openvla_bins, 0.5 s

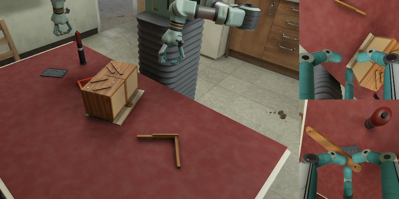R -544 -406 1507, -15 66 74, 65 63 -43, 17, tips 0 -15 129, 16 6 131, -16 6 131. L 78 -167 1108, -22 89 40, -66 17 -73, 34, tips 0 25 133, 22 -12 132, -22 -13 133. Base. Camera 835, -1 -79 -61

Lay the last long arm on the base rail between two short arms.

169 164 64 123 80 91 3 128 128 128 128 128 128 128 128 128 128 128 128 128 128 128 62 128 128 128 128 128 128 128 128 128 128 128 128
